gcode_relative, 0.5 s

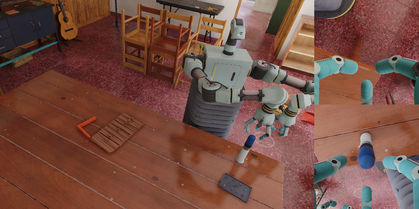R 473 125 243, -1 0 -100, -89 -45 1, 62, tips 0 -42 147, 33 19 147, -33 19 147. L 345 332 140, -3 2 -100, -50 87 3, 29, tips 0 23 133, 19 -12 133, -19 -11 133. Base. Camera 1251 -383 997, -77 -1 -64, -8 99 8

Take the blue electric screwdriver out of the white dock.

T1 G91 G1 X0.1 Y-0.7 Z-1.3 A0.0 B0.0 C0.0 S56.6
T1 M100 (thumb) 0.0 10.2 -0.3
T1 M100 (index) 0.3 -0.1 0.8
T1 M100 (middle) 0.3 1.2 0.8
T2 G91 G1 X0.0 Y0.0 Z0.0 A0.0 B0.0 C0.0 S29.0
